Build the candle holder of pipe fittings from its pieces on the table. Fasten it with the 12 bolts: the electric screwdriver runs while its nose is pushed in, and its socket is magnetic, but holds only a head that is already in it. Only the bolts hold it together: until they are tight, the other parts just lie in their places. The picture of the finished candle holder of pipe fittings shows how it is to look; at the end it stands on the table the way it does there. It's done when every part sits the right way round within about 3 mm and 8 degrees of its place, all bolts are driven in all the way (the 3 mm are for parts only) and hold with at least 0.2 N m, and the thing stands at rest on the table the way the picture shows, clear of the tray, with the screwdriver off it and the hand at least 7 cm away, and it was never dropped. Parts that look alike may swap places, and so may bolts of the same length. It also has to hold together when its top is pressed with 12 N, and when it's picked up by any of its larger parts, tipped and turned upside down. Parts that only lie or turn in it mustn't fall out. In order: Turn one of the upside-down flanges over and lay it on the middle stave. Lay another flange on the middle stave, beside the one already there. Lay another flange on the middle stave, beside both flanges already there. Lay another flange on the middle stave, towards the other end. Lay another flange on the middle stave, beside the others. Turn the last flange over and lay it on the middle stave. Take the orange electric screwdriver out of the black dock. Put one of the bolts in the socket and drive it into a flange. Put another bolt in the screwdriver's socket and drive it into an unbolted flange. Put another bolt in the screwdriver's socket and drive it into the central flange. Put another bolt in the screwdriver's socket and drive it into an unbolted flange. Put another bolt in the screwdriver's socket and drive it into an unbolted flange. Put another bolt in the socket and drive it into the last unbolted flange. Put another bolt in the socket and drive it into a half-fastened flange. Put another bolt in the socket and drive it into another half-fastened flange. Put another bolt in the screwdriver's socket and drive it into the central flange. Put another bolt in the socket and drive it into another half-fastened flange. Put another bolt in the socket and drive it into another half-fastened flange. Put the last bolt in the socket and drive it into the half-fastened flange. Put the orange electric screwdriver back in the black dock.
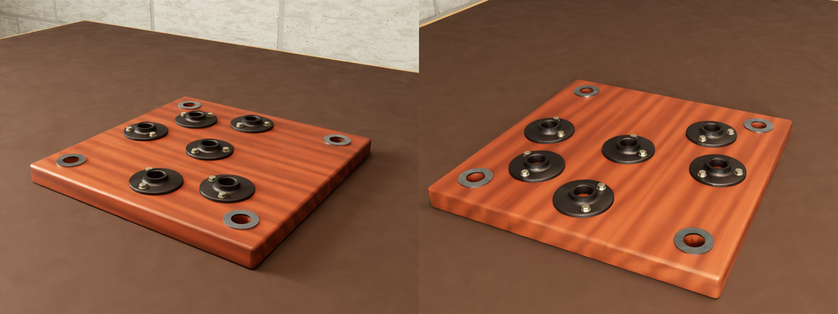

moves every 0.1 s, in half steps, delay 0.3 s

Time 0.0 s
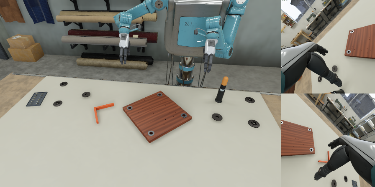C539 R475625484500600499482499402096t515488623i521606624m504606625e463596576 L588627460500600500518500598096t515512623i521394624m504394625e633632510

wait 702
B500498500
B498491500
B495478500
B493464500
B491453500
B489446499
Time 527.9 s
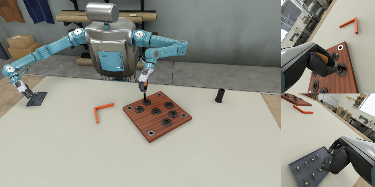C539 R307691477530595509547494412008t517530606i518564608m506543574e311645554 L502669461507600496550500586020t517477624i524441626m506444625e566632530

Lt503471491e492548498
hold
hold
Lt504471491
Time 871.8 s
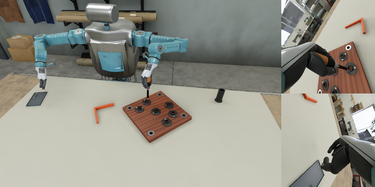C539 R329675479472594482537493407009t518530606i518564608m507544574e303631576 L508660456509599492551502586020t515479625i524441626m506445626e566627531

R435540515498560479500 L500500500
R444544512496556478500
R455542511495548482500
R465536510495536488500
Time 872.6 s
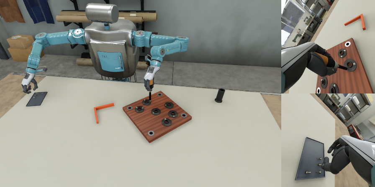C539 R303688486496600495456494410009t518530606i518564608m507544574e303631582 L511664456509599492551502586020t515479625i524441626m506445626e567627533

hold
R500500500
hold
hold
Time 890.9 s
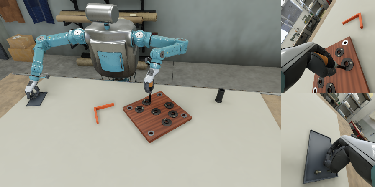C539 R304702484498600494454494411000t518539604i519555605m507544567e303635579 L510668457509600495551500586025t515480624i524438626m506443626e567631533

R500502500t499496502i499503502m499501508 Lt501489498i499507498m500506498
R500506500t500502501i500498501m499500509
Rt500504501i500496501
R500506500
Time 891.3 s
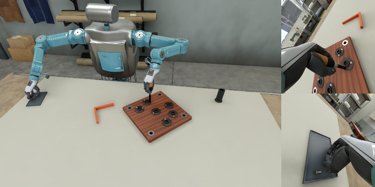C539 R304701484498600494454494411000t517538605i518557607m507544567e303635579 L510668457509600495551500586022t515478624i524439625m506442625e567631533

Ri500495500
Rt500499500i500499500
Rt501501498i501498498m500500499
Rt501502498i501498498m500500497
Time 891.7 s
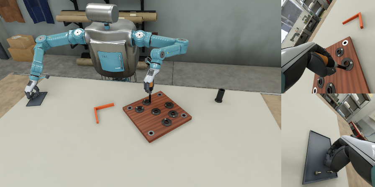C539 R304701484498600494454494411000t517540606i519555608m506543574e303635578 L510668457508600495551500586022t515478624i524439625m506443625e567631533

Ri501497499
Rm500500497
Rm500500497
Ri500498499m500500497
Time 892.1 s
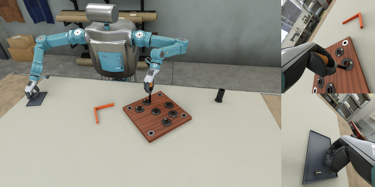C539 R304702484498600494454494411000t518540605i519554607m506544572e303635578 L510668457509600495551500586022t515478624i524439625m506443625e567631533

Rm500500497
hold
hold
R500502500
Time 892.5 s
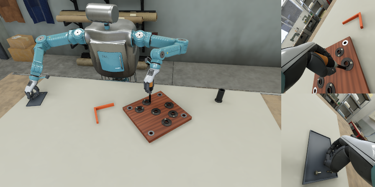C539 R304701484498600494454494411000t518540605i520554607m506544569e303635578 L510668457509600495551500586022t515478624i524439625m506443625e567631533

R500498500m500501499
R500488500
R500478500m500501498
R502476501
R502480501
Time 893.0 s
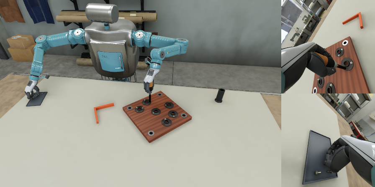C539 R304701484498600494454494411000t518540605i519554607m506544567e303635578 L510668457509600495551500586022t515478624i524439625m506443625e567631533

R500488500m500500499
Lm499505498
hold
hold
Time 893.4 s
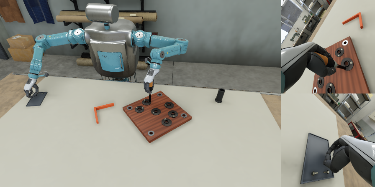C539 R304697484498600494454494411000t518540605i519554607m506545565e303634579 L510668457509600495551500586022t515478624i524439625m506443625e567631533

hold
Lm500504498
hold
hold
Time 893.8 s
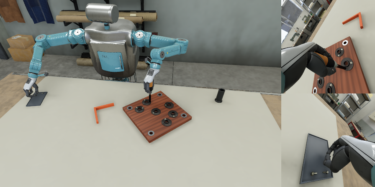C539 R304696484498600494454494411000t518540605i519554607m506545565e303634579 L510668457509600495551500586022t515478624i524439625m506443625e567631533

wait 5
R500498500
R503494499499498502500
R509484497501490504500
R520472496501480509500 L500500500
R533460494504466514500 L500496500
R545452491505452518500 L500488500
R558450489504442520500 L500474500
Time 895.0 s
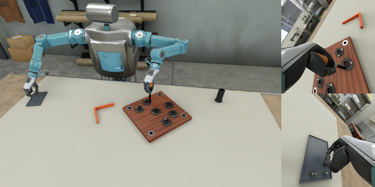C539 R305694484496600494459493409000t518540605i519554607m506545565e303634579 L510668457509600495551500586022t515478624i524439625m506443625e567631533

R566458489504440522500 L500460500
R571468487499440523500 L494454498
R576476484497438524500 L488454498500502500500
R578480485493438523500 L469454499499504502500
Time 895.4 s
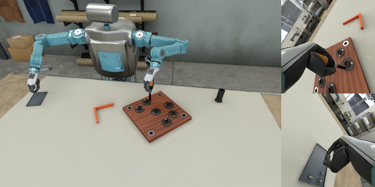C539 R315684482484598494495493400000t518540605i519554607m506545565e303632579 L510665457509600495551500586022t515478624i524439626m506443625e567631532

R579484487491438522500 L448456500501504503500
R579486487488438519500 L425460498503504505500
R579486487485438516500 L411462497503506505500
R577484488481438515500e502498486 L404462497501508504500
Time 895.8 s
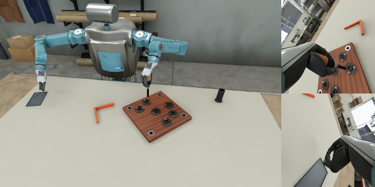C539 R331678478472594480541493409000t518540605i519554607m506545565e303633575 L506656457508600495552500585022t515478624i524439626m506443625e565631528

R574484490479438514500 L403462497501508504500
R573484489477440512500 L403464497503508505500
R573486487477438512500 L401466496503508505500
R574486485479438512500 L401466496502508507500
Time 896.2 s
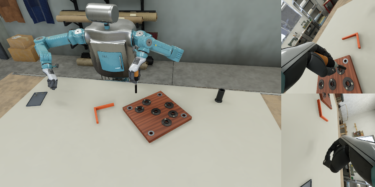C539 R348675474474586456578492438000t518540605i519554607m506545565e304634571 L486647457504600496556501583022t515478624i524439626m506443625e554635512

R574484485478438510500 L401464496502508507500
R574484485477438506500 L401462496502508507500e425472451
R572486485476438503500 L400460498501508504500
R570486484475438499500 L403462497501508504500
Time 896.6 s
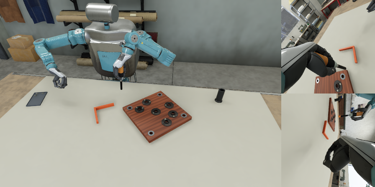C539 R364671470492575435598494480000t518540605i519554607m506545565e305636565 L465640456500600498561501579022t515478624i524439626m506443625e538634498

R570484484475438494500e532532445 L401462496502508507500
R571484482475438492500 L403464497502508507500
R571484480476438490500 L404464497502508507500t500489498
R570484478478438489500 L411470497501508504500
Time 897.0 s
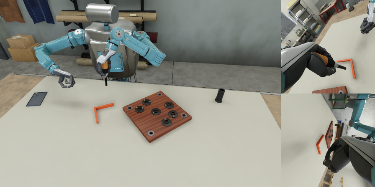C539 R381667466523563426596496526000t518540605i519554607m506545565e309641554 L443632456496600500565502576022t515478624i524439626m506443625e521627488

R568482477479440487500 L421478498501508504500
R560482481483448488500e571508426 L439494500t501489498
R551486484487458490500 L460512502501502504500
R535490490492472493500 L476522503
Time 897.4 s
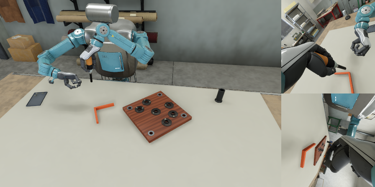C539 R397663461560548436574497567000t518540605i519554607m506545565e320649539 L423625456493600503570503572022t515478624i524439625m506443625e503621485

R519494493495484496500 L489528503
R508496496 L495522503
L497512501
R500500500500500500500 L500506500
